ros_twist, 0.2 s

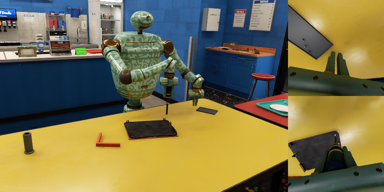R 424 16 199, 2 -1 -100, 33 94 0, 36. L 329 360 54, -15 13 -98, -51 -86 -4, 7. Base. Camera 1611 -907 661, -81 50 -30, 52 85 3

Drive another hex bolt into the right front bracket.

right_twist: {linear: {x: 0.000, y: 0.000, z: 0.000}, angular: {x: 0.00, y: 0.00, z: 0.00}}
right_gripper: {position: 0.000}
left_twist: {linear: {x: 0.092, y: 0.192, z: -0.047}, angular: {x: 0.14, y: 0.38, z: -0.09}}
left_gripper: {position: 0.009}
cmd_vel: {linear: {x: 0.000, y: 0.000}, angular: {z: 0.00}}
